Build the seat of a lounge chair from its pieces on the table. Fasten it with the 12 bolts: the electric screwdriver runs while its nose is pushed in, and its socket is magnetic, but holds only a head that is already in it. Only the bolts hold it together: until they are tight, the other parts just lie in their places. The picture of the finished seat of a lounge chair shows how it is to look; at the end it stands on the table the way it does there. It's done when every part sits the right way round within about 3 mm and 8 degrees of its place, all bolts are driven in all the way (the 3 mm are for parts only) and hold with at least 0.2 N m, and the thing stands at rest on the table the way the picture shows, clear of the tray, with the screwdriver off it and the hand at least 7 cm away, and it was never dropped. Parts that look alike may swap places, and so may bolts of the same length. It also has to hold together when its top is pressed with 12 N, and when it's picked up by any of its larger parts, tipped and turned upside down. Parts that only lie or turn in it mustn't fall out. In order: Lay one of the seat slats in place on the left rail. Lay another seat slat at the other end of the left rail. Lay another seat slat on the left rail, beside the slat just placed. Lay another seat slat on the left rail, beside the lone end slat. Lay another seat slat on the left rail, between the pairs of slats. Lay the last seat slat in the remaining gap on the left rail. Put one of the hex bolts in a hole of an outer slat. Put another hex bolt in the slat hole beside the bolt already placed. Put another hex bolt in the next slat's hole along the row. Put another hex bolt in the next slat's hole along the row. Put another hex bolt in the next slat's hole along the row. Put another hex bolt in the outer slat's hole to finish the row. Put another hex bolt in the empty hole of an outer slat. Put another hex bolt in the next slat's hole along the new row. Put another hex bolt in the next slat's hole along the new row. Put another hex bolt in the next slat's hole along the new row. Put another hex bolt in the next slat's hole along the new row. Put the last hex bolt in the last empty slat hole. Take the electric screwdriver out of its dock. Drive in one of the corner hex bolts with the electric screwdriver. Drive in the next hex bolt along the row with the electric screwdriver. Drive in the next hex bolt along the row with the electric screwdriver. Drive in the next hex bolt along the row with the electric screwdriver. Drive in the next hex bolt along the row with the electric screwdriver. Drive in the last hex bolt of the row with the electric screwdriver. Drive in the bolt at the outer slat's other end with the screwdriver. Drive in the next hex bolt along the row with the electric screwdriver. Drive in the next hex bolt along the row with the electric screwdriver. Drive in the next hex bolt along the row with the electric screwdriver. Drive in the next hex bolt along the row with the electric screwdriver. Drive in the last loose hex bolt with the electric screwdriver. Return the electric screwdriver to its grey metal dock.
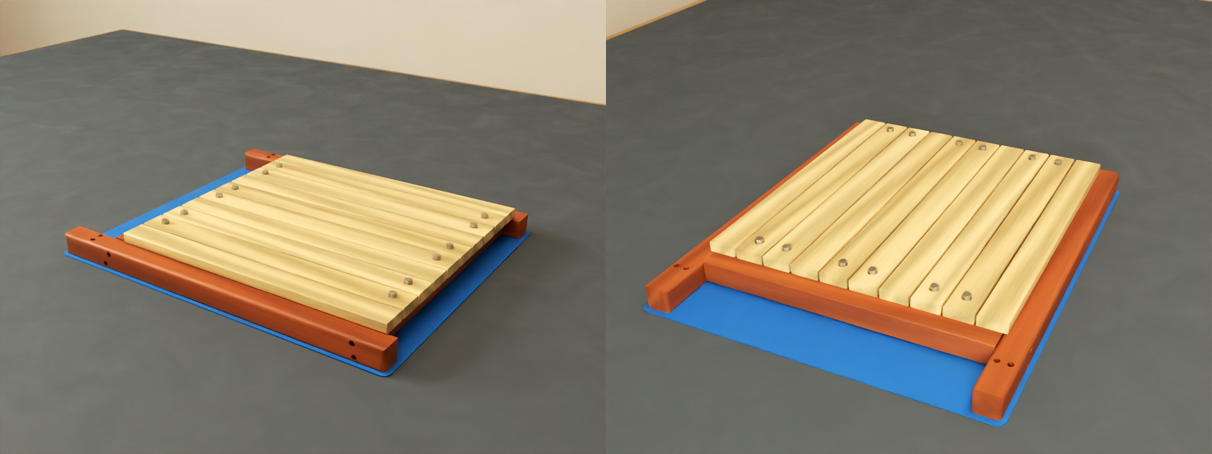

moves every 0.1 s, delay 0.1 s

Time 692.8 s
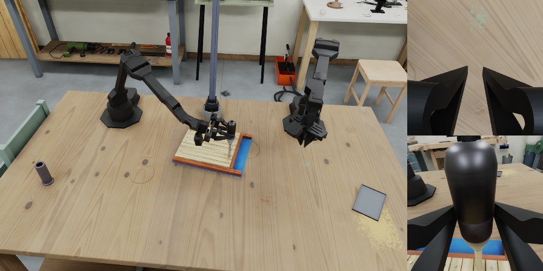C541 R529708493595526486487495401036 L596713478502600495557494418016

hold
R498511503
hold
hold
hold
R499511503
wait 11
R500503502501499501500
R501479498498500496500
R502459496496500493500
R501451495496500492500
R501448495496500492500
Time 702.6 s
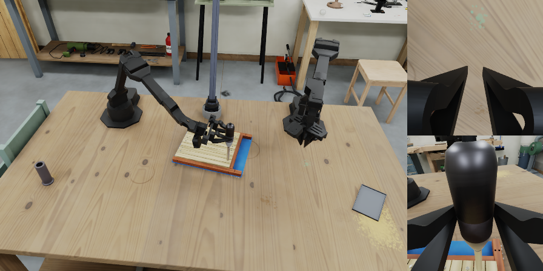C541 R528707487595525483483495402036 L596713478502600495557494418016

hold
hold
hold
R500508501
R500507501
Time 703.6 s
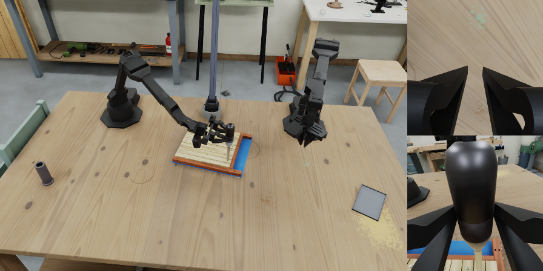C541 R528707487595526483483496402036 L596713478502600495557494418016

hold
hold
R501504501
hold
R500505501
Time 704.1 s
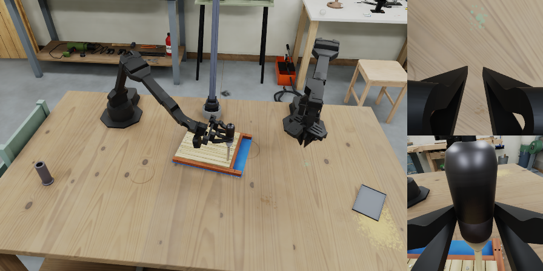C541 R528707487595526483483496402036 L596713478502600495557494418016

hold
hold
R501505501500500502500
hold
hold
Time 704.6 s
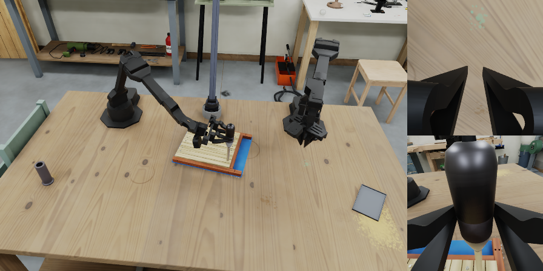C541 R528708487595527483483496402036 L596713478502600495557494418016

hold
R500505501
R499506501
R499507502
R499508502
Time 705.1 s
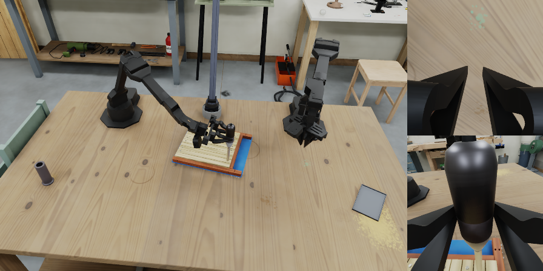C541 R528708487595527483483495402036 L596713478502600495557494418016

R499509503501500502500
R498510503
R498510504
hold
R499510504501499502500
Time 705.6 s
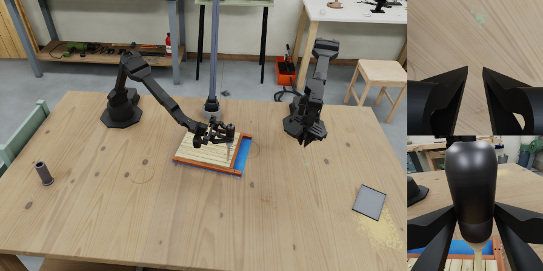C541 R528708487595527482483495402036 L596713478502600495557494418016

R499510503
hold
R499510503
R499510503
hold
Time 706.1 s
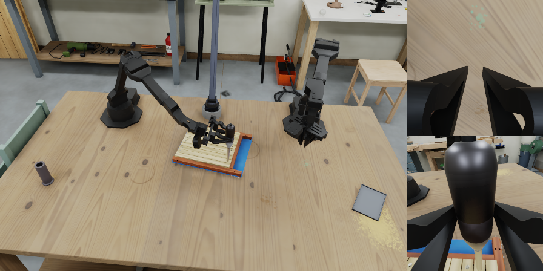C541 R528708488595527483484495401036 L596713478502600495557494418016

R499510503
hold
R499511503
hold
hold
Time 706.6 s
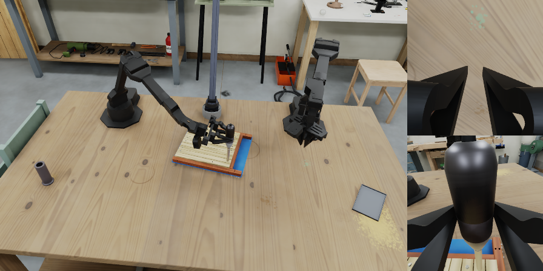C541 R528708488595527483484495401036 L596713478502600495557494418016

hold
hold
hold
hold
R499511503
hold
hold
hold
R499511502
hold
hold
hold
hold
hold
R499511502
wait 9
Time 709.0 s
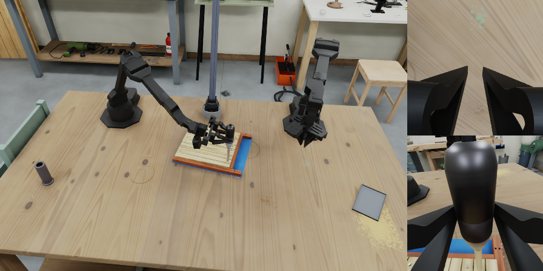C541 R528709487595527483484495401036 L596713478502600495557494418016

hold
hold
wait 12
R499507502
R499487500499500498500
R498465498497500494500
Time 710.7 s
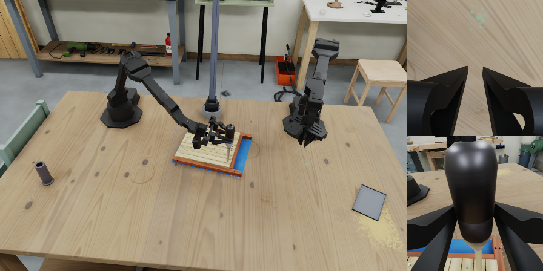C541 R528709488595527483484495401036 L596713478502600495557494418016

R498454497496501493500
R499449496496501492500
R499443495
R498436495
R497430496495501492500
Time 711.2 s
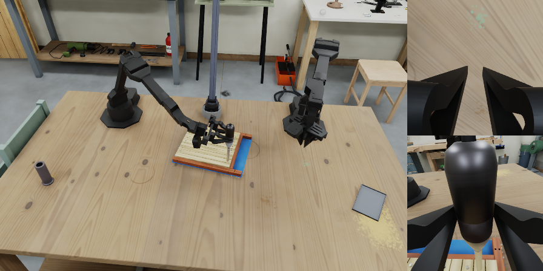C541 R528708487595527483483496401036 L596713478502600495557494418016

R495427497495502493500
R490442500496502496500
R483456503498502498500
R471465505499502499500
R459474505501503500500
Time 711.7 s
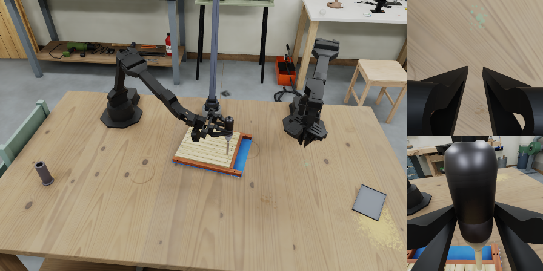C541 R525698488594527482482497402036 L596713478502600495557494418016

R447478502502505500500
R440479499502507500500
R436478495501509499500
R436477492501510499500
R437476490500511498500
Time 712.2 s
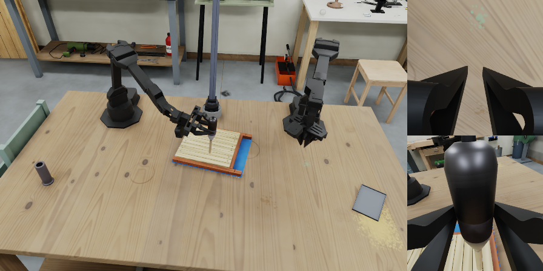C541 R507700488591534478476501403036 L596713478502600495557494418016

R437475488499512498500
R436475487499513497500
R435474487498513497500
R435473486498514497500
R436472486497514497500
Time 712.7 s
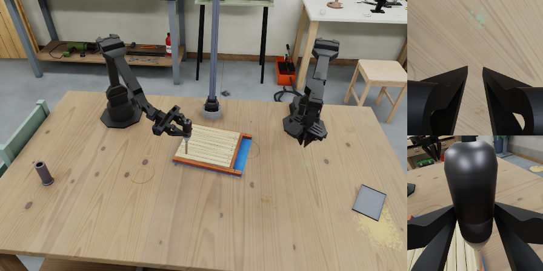C541 R480699483585537463459503409036 L596713478502600495557494418016

R437473487496514497500
R437474487496515497500
R437474487496515497500
R438474487495516497500
R437474487494516497500
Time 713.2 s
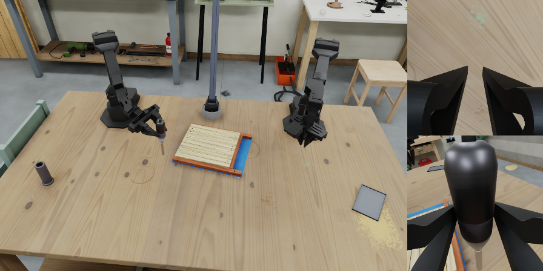C541 R455695477576536446442503419036 L596713478502600495557494418016

R437475488494517497500
R436474488494517497500
R436474489493517498500
R436473490493517498500
R436473492493517499500
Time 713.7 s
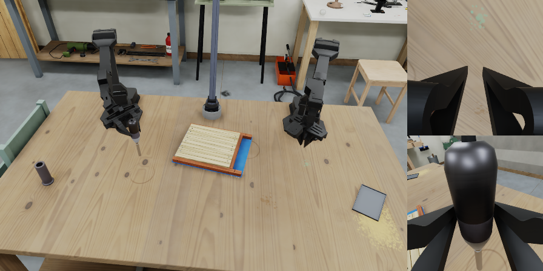C541 R430691472562533429425501434036 L596713478502600495557494418016

R437474493493518499500
R437475494494518499500
R437473493493518499500
R435471492493518499500
R434474492493518500500
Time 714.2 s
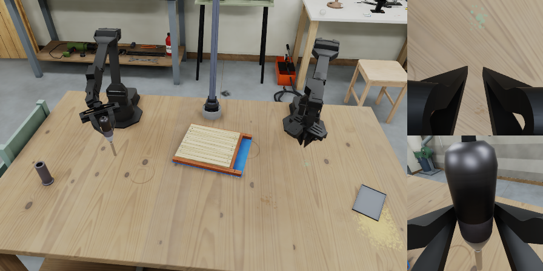C541 R406687468544530415411498454036 L596713478502600495557494418016

R433476491494518500500
R434476492494517500500
R433475492495517501500
R433478493495516501500
R433479493496516501500
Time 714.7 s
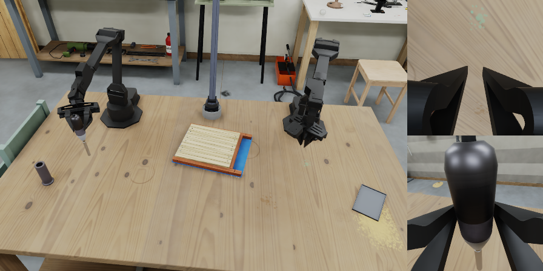C541 R380683466522528407403497476036 L596713478502600495557494418016

R432480492496515501500
R432480491496514501500
R433480488496513501500
R435481486495512501500
R440480484495510501500
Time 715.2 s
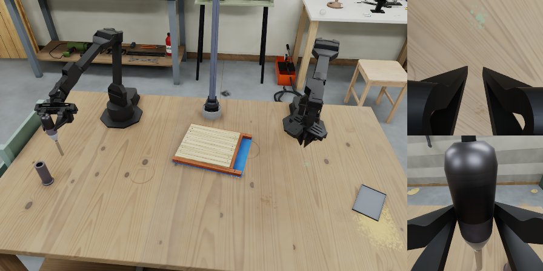C541 R354682462503528404400496495036 L596713478502600495557494418016

R446480482495508502500
R457480483495506502500
R470482486
R483483490
hold
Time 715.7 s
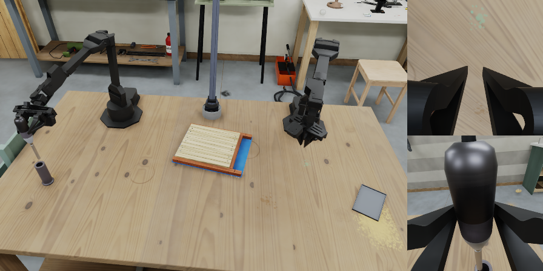C541 R337681457494527404400496505036 L596713478502600495557494418016

hold
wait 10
R500482500496500502500
R503482501496500503500
R505489500496499503500
R506499499497499502500
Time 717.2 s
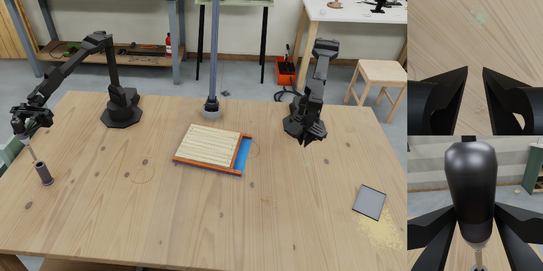C541 R336681456494526404400495505036 L596713478502600495557494418016

R506507498
R506511497
R505515497497499499500
R504515498
R503520499
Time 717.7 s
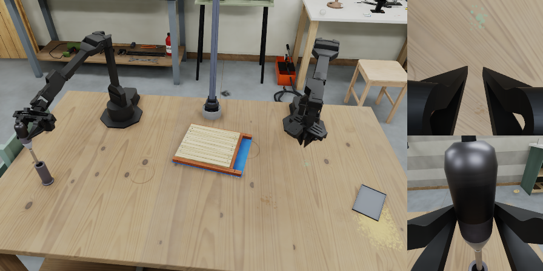C541 R337687456494526404400494504036 L596713478502600495557494418016

R502526499496499499500
R501531499
R499534500
R498529500
R497522500496501499500
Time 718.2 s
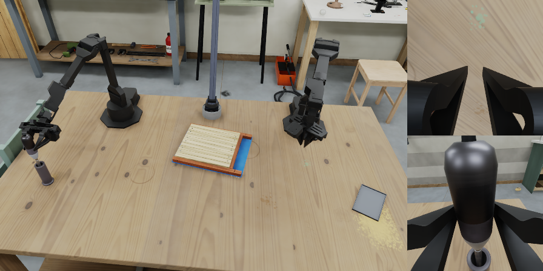C541 R338703456496526403400494503036 L596713478502600495557494418016

R496514500
R497508500
R497503500
R497498499
hold
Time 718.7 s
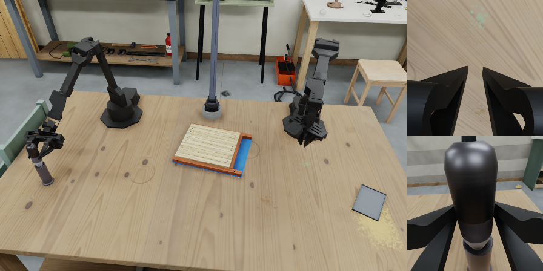C541 R338712456496525403400495503036 L596713478502600495557494418016

R498494499
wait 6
R498493499
R498490499498500502500
R498488499498500502514
R498487499497500503510
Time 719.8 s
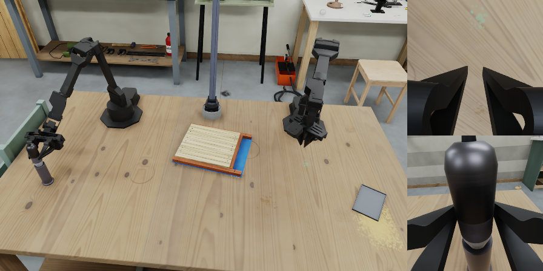C541 R338712456496524403400496503037 L596713478502600495557494418016

hold
hold
R498486499497500502512
hold
R498486501
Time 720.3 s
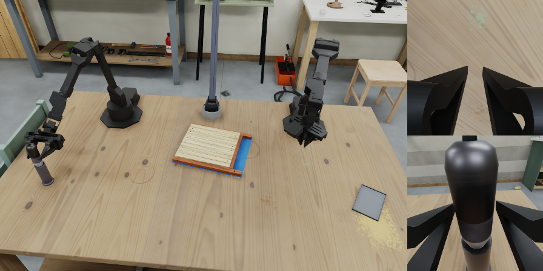C541 R338712456496524403400495503051 L596713478502600495557494418016

R498484506497501501500
R498482513
R499480523
R501479531
R502480537
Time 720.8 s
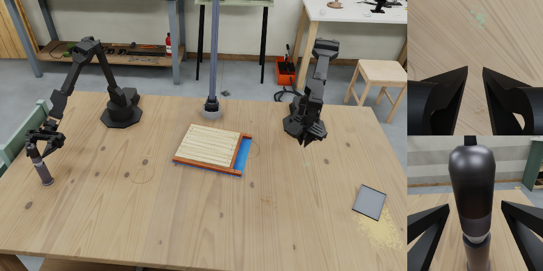C541 R338711460495524403400495504058 L596713478502600495557494418016

R503481538498500501500
R502484532
R501486524
R501488514
hold
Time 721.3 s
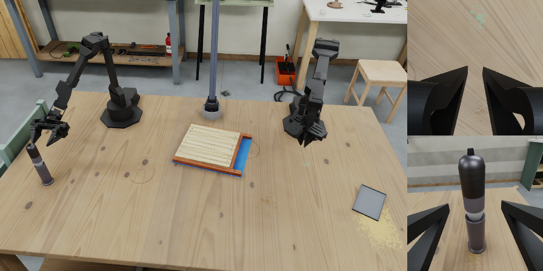C541 R339708473495524403400495504058 L596713478502600495557494418016

hold
hold
hold
hold
hold
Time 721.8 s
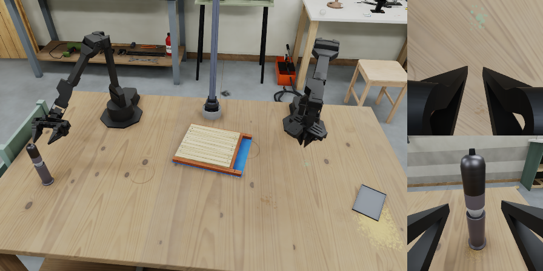C541 R339708474496524403400495503058 L596713478502600495557494418016

hold
hold
hold
hold
hold
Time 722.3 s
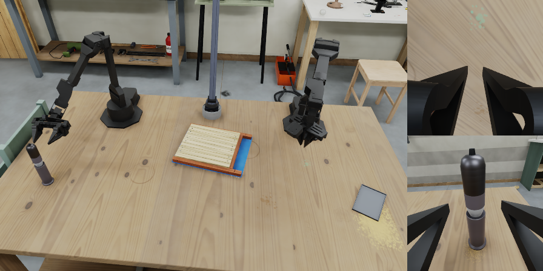C541 R339708474496524403400495503058 L596713478502600495557494418016

done
